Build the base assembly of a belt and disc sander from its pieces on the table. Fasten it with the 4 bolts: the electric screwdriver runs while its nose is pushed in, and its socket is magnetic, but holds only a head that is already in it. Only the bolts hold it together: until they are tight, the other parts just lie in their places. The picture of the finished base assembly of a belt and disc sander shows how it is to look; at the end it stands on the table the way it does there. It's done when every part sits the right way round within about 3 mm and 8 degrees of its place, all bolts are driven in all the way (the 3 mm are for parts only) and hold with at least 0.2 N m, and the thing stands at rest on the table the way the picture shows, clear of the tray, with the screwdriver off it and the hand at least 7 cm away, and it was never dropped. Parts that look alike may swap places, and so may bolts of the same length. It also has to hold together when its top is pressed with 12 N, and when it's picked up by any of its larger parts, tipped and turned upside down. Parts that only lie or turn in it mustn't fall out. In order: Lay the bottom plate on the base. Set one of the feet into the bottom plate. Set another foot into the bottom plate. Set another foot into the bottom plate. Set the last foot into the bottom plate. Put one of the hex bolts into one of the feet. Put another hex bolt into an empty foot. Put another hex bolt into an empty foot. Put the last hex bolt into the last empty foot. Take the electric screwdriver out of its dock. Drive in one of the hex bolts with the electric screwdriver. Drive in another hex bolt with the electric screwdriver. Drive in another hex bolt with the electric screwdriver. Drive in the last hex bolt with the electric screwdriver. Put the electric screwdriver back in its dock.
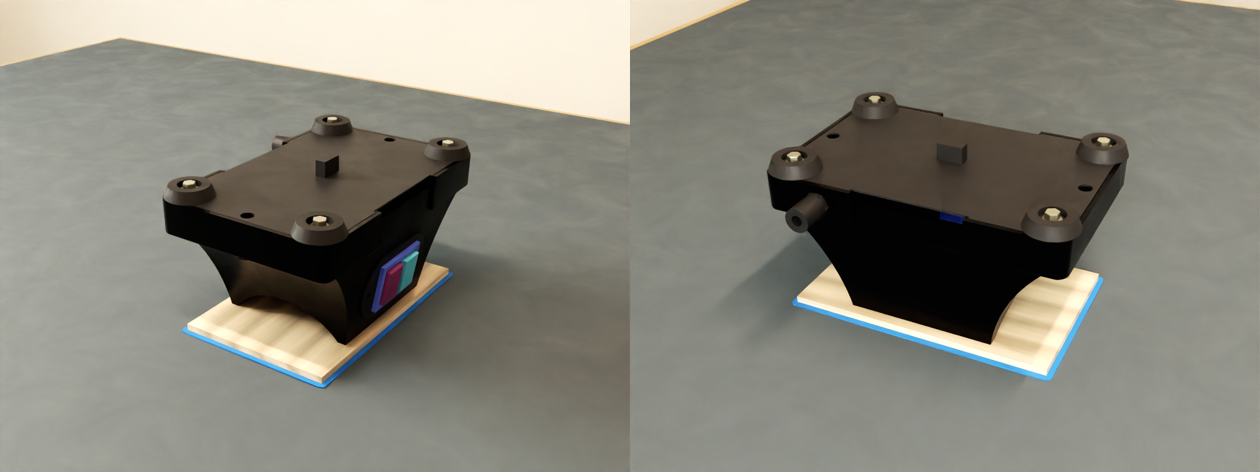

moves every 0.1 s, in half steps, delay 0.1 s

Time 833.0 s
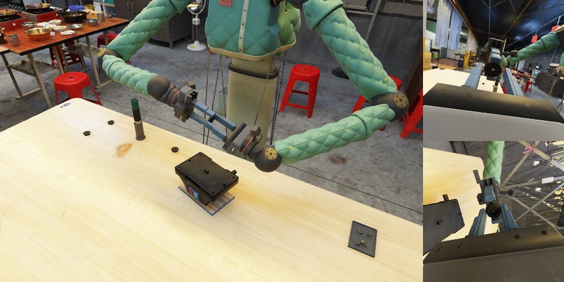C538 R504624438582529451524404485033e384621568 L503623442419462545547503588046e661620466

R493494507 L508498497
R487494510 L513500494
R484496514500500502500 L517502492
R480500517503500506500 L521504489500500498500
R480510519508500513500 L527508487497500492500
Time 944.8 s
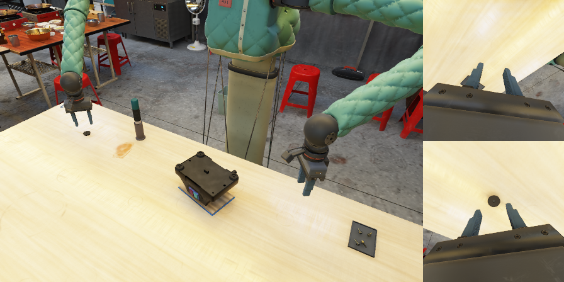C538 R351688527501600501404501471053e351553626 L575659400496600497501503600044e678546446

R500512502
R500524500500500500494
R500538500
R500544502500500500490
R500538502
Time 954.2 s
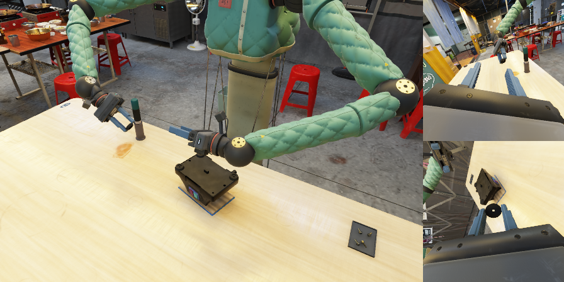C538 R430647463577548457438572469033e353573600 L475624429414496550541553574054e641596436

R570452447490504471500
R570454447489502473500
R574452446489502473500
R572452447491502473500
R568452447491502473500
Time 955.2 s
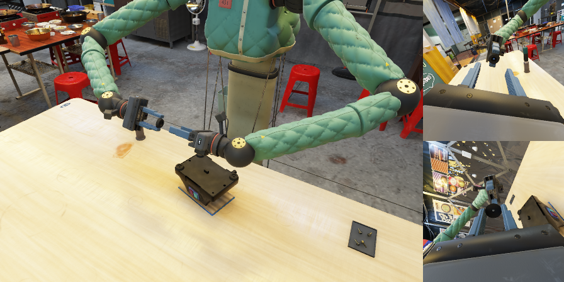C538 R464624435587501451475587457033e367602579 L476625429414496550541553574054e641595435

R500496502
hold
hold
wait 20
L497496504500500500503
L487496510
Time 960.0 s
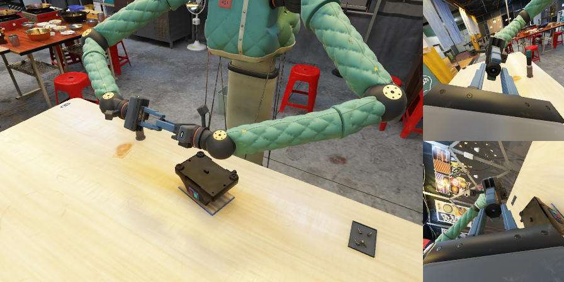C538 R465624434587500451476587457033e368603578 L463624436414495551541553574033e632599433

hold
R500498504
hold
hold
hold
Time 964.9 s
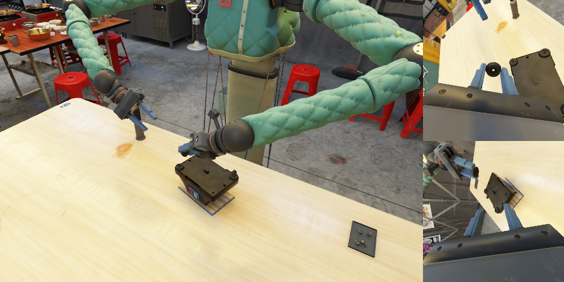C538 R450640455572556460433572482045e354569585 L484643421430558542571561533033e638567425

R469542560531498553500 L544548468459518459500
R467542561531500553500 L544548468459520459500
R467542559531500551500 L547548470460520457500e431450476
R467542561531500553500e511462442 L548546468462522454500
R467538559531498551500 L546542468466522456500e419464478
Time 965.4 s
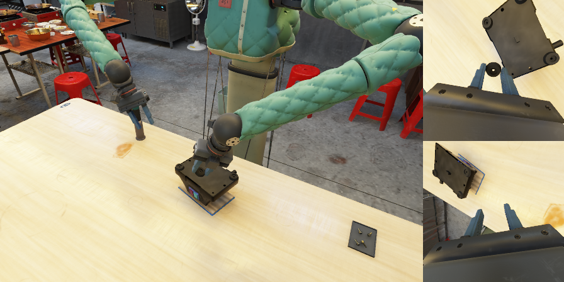C538 R440652471536591481407536498045e353552579 L497656411466591522593536499033e627549419

R472532554528500545500 L541538475473520461500
R477518543523500537500 L530522478478518467500
R488518534515498526500 L523520491485512476500
R495508521510498517500 L512508497492508485500
R501502512 L506502501497504492500
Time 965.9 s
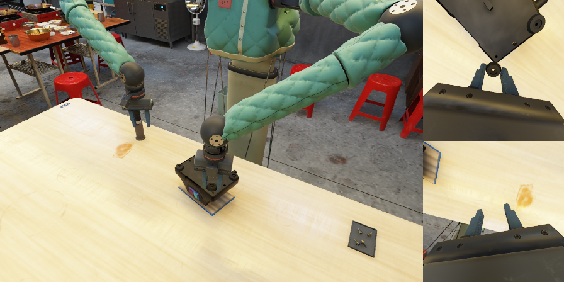C538 R433660483503600499400503501045e356546567 L506664403496600504598505479033e613541415

hold
hold
R500498502
hold
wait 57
L501504508
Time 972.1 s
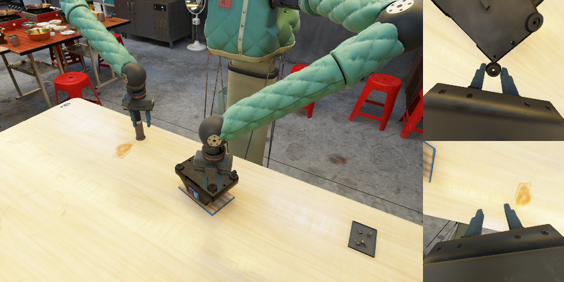C538 R433660484501600501400501501045e357546566 L506665404498600504598503478033e611541415

L503512512
L504524516
L504532518e477522497
L504530516
L501524512
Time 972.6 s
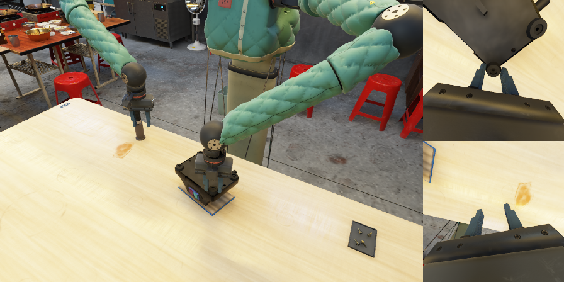C538 R433660483501600501400501501045e357545566 L506671407498600504598503478033e610543415

L501516508
L500506504
hold
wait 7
L500498502500500500514
L500498502500500500511
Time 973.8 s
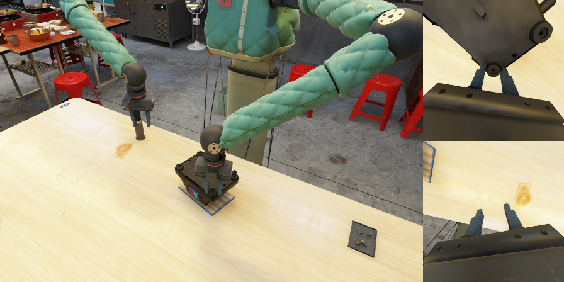C538 R433660484501600501400501501045e357545566 L507674408498600504598502478033e609545415

hold
hold
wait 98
L502496502
L502494502
L500490502
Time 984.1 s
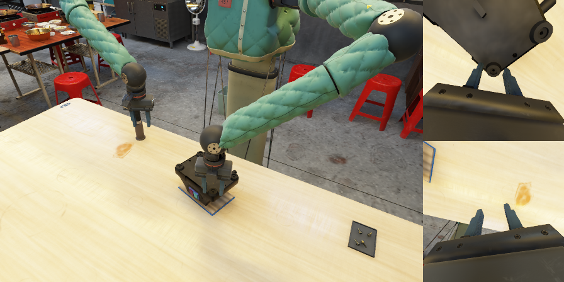C538 R433660484501600501400501501045e357545566 L507674408498600504598502478044e609545415

L500484502
L502480502
L506476501500496500500
L512474500500490500503
L528480499500480500500
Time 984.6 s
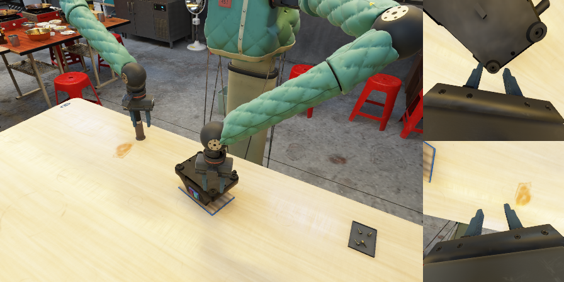C538 R433660484501600501400501501045e357545566 L507671408498600504598503480044e611543415

L546488496500470500494e537514507
L562498492502458500500
L573506491502446500492
L579510490502440498500
L581512488502440498500
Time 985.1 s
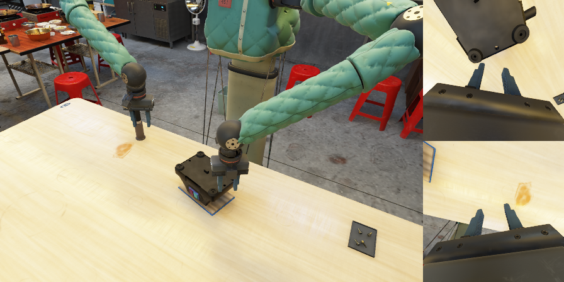C538 R433660484501600501400501501045e357545566 L520669406497600504599503514039e625544418

L581512488502440498500
L583514490502440498495e551510520
Re503508492 L584512492502440498500
L584510492502440498500e564532530
L584512492502440498500
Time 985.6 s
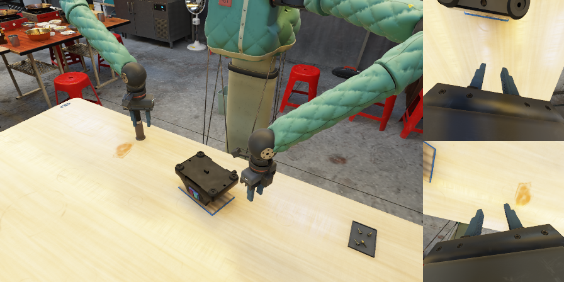C538 R433660483501600501400501501045e357545565 L542673403496600504576500565034e644547425

L579506488500442498496
L579510488501440496500
L577508488501442496500
L579510488501442496500
L581510488501440496496
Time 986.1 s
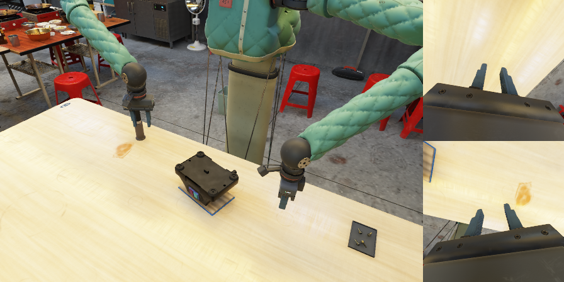C538 R433660483501600501400501501045e357545566 L564676400496600504528497596030e662551435

L581510488500440496500
L579508488500442496500e529500521
L583508488501440496500
L581508488501442494496
L582510492501442494500
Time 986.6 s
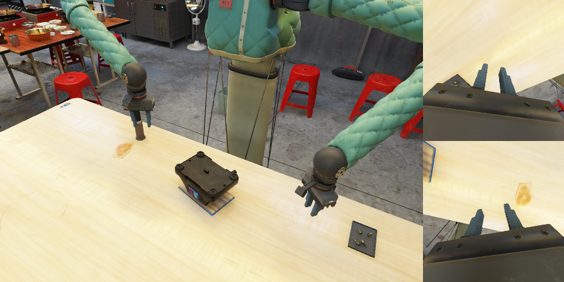C538 R433660484501600501400501501045e357546566 L586680396498600504471496595026e675551444

L584510494501440494500
L581508490499442494500
L581510488499442494495e514498514
L581512488501442494500
L577510488501442494500
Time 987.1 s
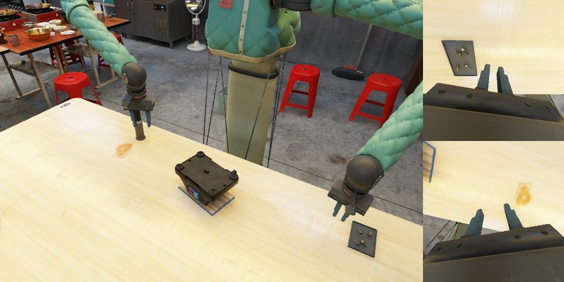C538 R433660484501600501400501501045e357545566 L609684392501600504424498564017e685551453

L571510491499448494500
L558506493500458496500
L540504497500470496500
L524500499500482498503
L510498501500492498500
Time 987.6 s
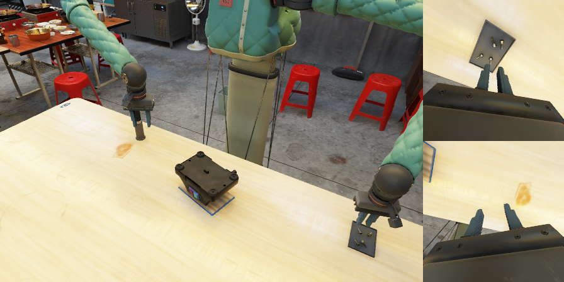C538 R433660483501600501400501501045e357545566 L626687388503600506403501525017e689551458

L502498502500498498495
L498496502500500500500
hold
hold
hold
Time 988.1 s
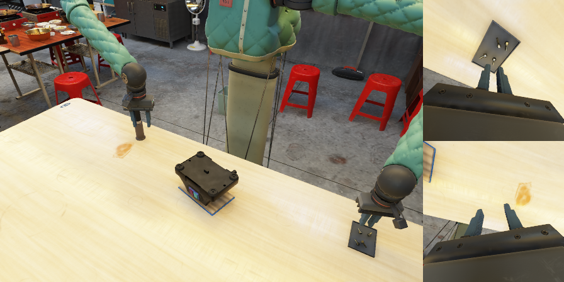C538 R433660483501600501400501501045e357545565 L627688388503600506402502521015e690551458

L498496502
hold
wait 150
L498504502
L498516502
L500530500
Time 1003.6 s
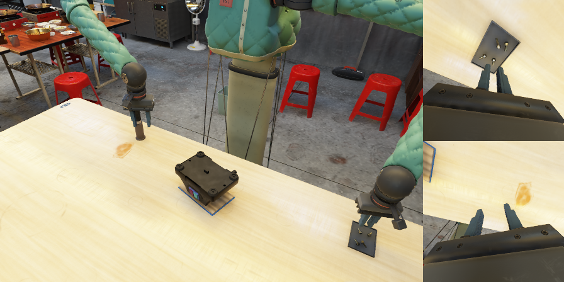C538 R433660484501600501400501501045e357545566 L627689388503600506402502521015e689551458

L500540498
L498536498
L500528500
L500514502
L500504502
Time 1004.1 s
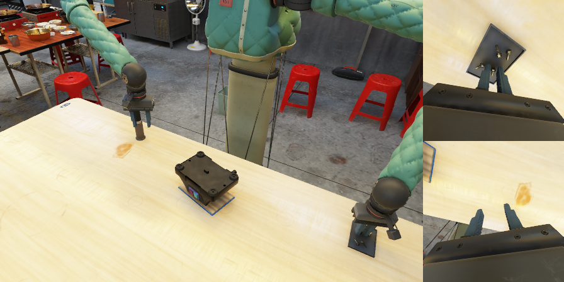C538 R433660483501600501400501501045e357545565 L627699387503600506402502521015e684555453

L498500502
L499500504
hold
hold
L500496502498500500485
hold
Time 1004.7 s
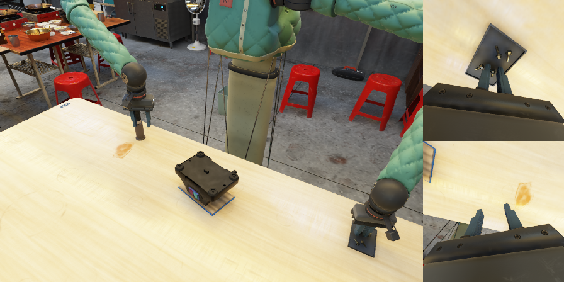C538 R433660483501600501400501501045e357545566 L627700387503600506402502521015e684556453

hold
hold
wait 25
L498494502
L498492502
L500488502
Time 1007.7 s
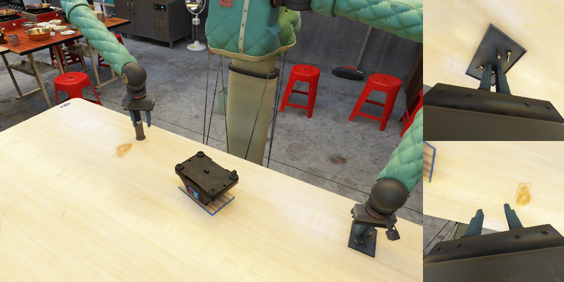C538 R433660483501600501400501501045e357545566 L627700387503600505402502521011e684556453

L500482502
L499478504
L497474504
L489470507498502502500
L476468517497504506500
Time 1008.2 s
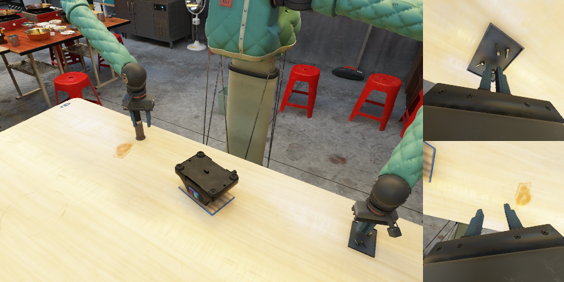C538 R433660483501600501400501501045e357545566 L627696387503600505402502521011e686554455

L459472527493508511500
L440476538490512517500
L429480547488514520500
L422482552485516522500e505496505
L418482555483516522500
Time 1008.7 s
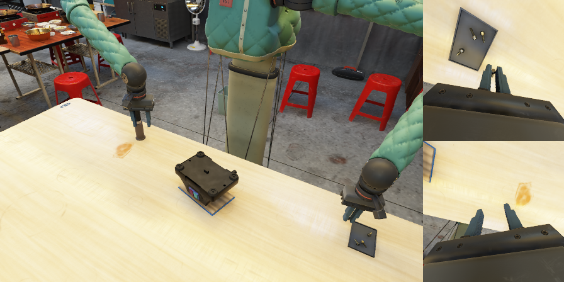C538 R433660484501600501400501501045e357545566 L614689395491600498405492530011e691552460

L416480553483516522500
L414482555483518522500
L414482557480518521500
L415480559480516521500
L414480557480514521500
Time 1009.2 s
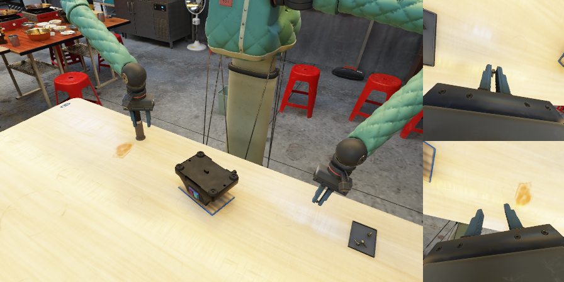C538 R433660483501600501400501501045e357545565 L591685410470594485414481548011e694551463

L414478555478516519500
L414480555478516519500e481516478
L420482554480514519500
L442484539484510514500
L463490529489506509500
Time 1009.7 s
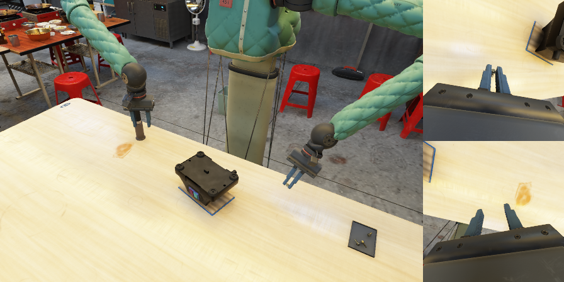C538 R433660484501600501400501501045e357546565 L568680424451583473426477563011e692555461

L472494522491504507500
L472494522491506505500
L470492522491506505500
L474494519493504505500e494530501
L482494514495502505500e501534510
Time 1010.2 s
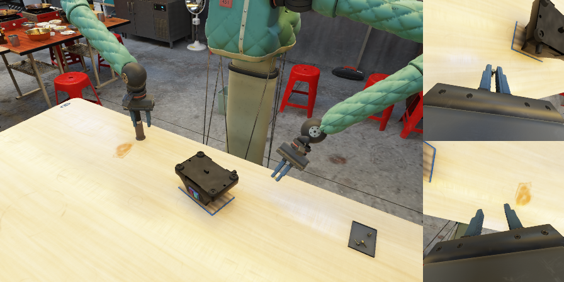C538 R433660483501600501400501501045e357545565 L559678431444577469431479569011e690559460

L487496512e504534514
L489494509496502502500e504532514
L489494509496502502500e501532512
L487496512496502502500e501534512
L487494510494502503500e502532514
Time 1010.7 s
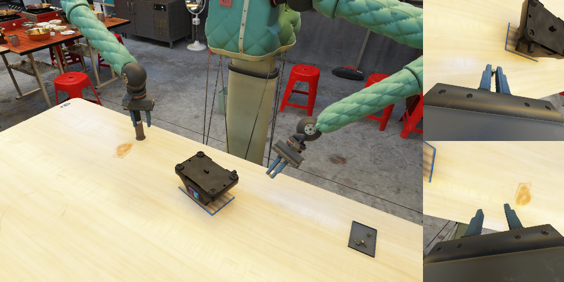C538 R433660484501600501400501501045e357545565 L555677433441574467433479571011e692566464

L489494509e502532514
L487494512496500502500e502534514
L487494512496502502500e502536514
L489494509496502502500e502534516
L489494509496502502500e500534516
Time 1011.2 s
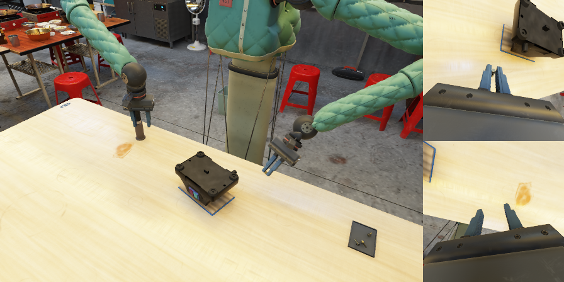C538 R433660483501600501400501501045e357545565 L552677436439572465435480573011e694573469

L489494511494502503500e500534516
L487496512e498536516
L487494512496500502500e499540520
L482492514494502503500e500554532
L474492519491504505500e499572542
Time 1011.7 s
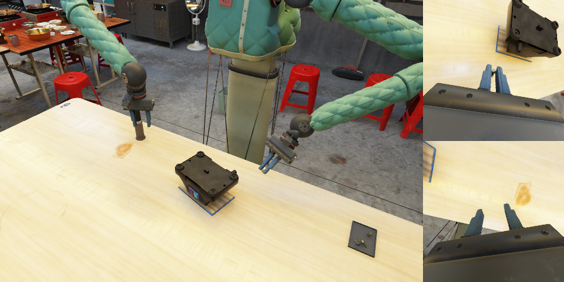C538 R433660483501600501400501501045e357545565 L549676438437569464436482575011e696581475

L472488520491504505500e496574549
L472488520491502505500e494574551
L470488522491502505500e490576552
L467490524489504505500e485586560
L457488530485506508500e476608586
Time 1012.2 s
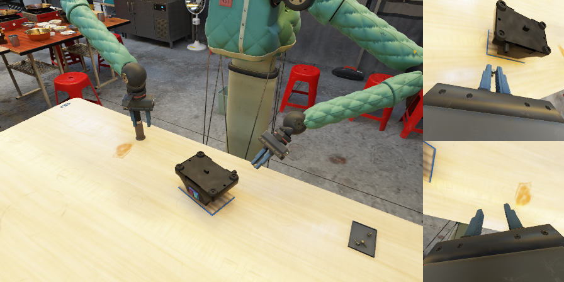C538 R433660484501600501400501501045e357545565 L542674443433563461440485578011e696599489

L448486537481506510500e464630611
L445484541481506510500e451632623
L443482541479504511500e439624623
L441482542479504511500e427614624
L443482541479504509500e420602621
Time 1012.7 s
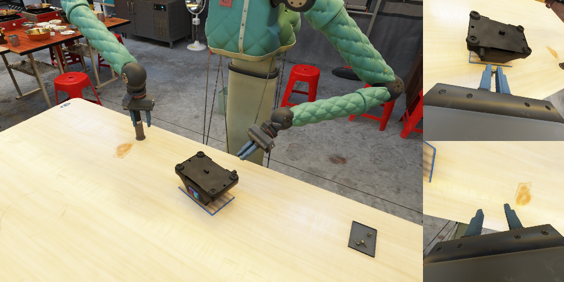C538 R433660484501600501400501501045e357545565 L528670452426550455445493583011e686631520

L441482542479504509500e414592616
L437482542477506511500e408584614
L439482542479504511500e408566604
L441482542479504511500e413552594
L456486532483502508500e433536563
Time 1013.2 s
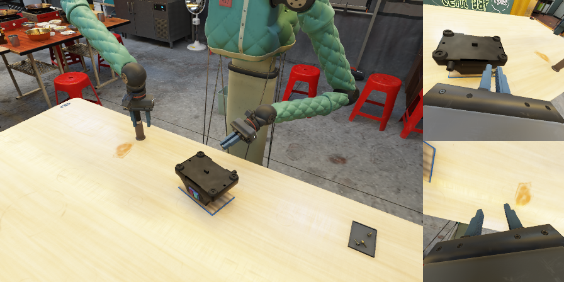C538 R433660484501600501400501501045e357545565 L511666463420534450449506586011e664654553

L472492520489502505500e458522535
L489494509494502503500
hold
L502498502
hold
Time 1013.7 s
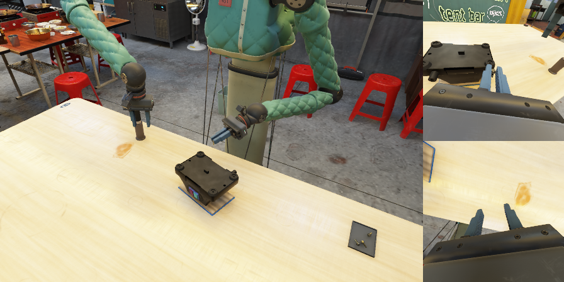C538 R433660484501600501400501501045e357545565 L504665468418526449450512586011e654659564

hold
hold
hold
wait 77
L498498496
L491498491e473514497
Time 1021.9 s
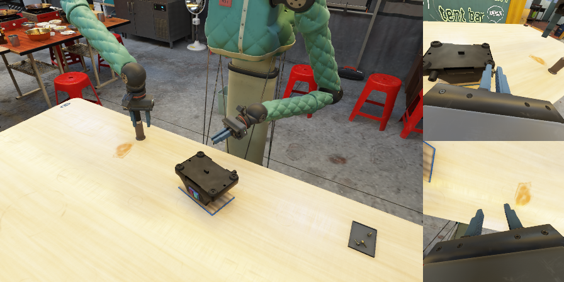C538 R433660484501600501400501501045e357545565 L504665468418526449450512586011e654659564

L480500482502498502500e452524504
L469500476504498503500e434532504
L462502470504498503500e424534502
L462504469504498503500e418534502
L470506473504498501500e426528507
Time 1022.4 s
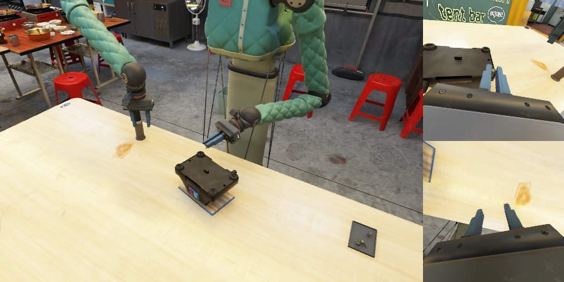C538 R433660484501600501400501501045e357545565 L496665461418525448448508585011e641665566

L482510482502498502500e439520512
L493508491e455512514
L500506496e469506510
hold
hold
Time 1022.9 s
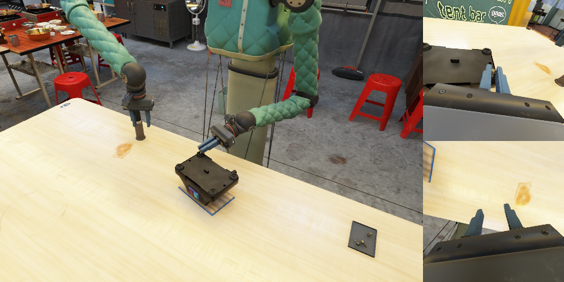C538 R433660484501600501400501501045e357545565 L491668458418525448448506585011e628669570

hold
hold
hold
L502498502
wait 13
Le488504498
L502498500502500500500e480506504
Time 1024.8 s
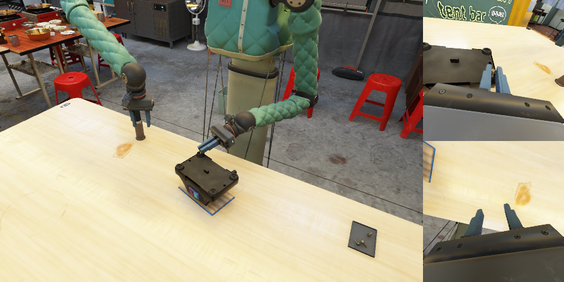C538 R433660484501600501400501501045e357545565 L491668458418525448448506585011e628669570

L500500500e477506509
Le477504509
L502500502e481504508
L504500501
L504502501
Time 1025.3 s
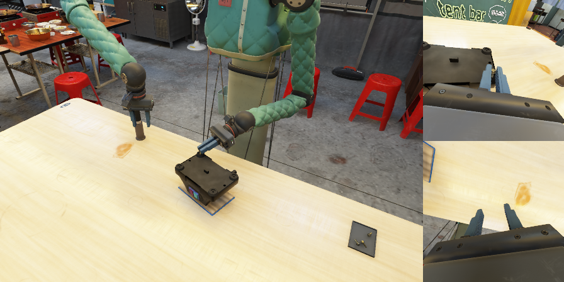C538 R433660484501600501400501501045e357545565 L491669458419526448447505585011e624669574

hold
L502502500
L502502498
L502502500
L502502500
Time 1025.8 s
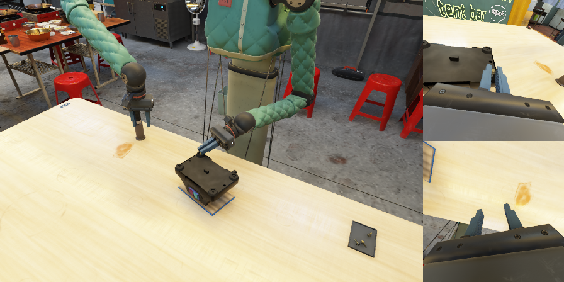C538 R433660484501600501400501501045e357545565 L491670457419526448448505585011e624669573

L504502501
hold
L504500501
L502500500
hold
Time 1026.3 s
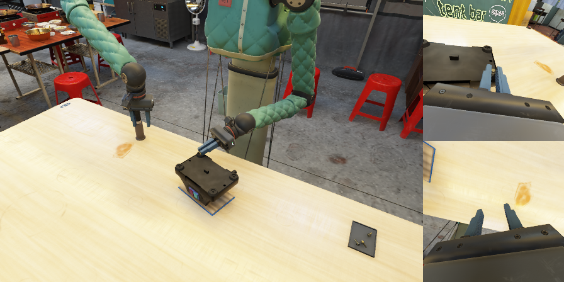C538 R433660484501600501400501501045e357545565 L491670457418525448448505585011e625669573

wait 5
L502500500500500500514
L502500500500500500508
hold
L502500502
hold
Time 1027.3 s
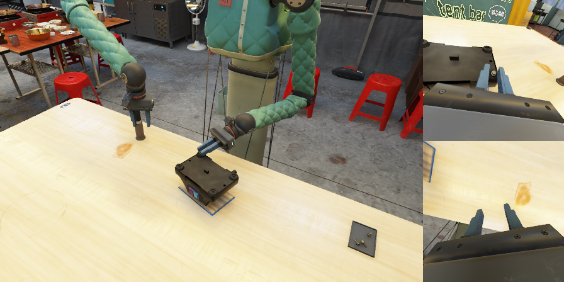C538 R433660484501600501400501501045e357545565 L491670457418525448448505585019e625669573

hold
hold
hold
hold
hold
